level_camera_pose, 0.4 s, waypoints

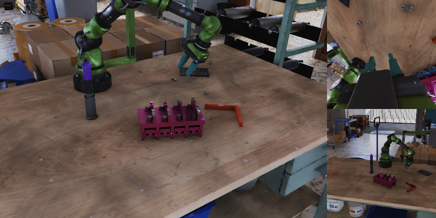R 99 501 1220, -41 88 22, 57 44 -70, 40. Camera 631, 1 49 87, 100 -2 0
R525625555459588522557544430040

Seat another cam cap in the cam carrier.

R520634581443580483560527425040
